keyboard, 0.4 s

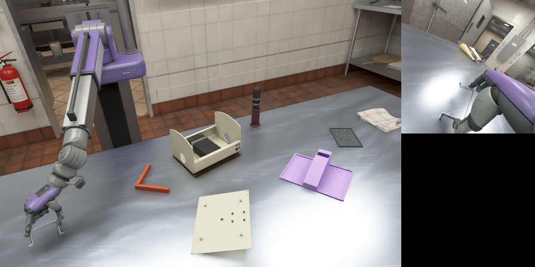R -531 667 561, -12 96 -26, -70 -26 -67, 44, tips 15 3 122, 15 91 122, 7 33 70, -8 28 64, -17 31 57. Base. Camera 711, -3 53 84, 100 6 0

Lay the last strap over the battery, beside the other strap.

> d2 r4 s3 i9 q12 j15 x15
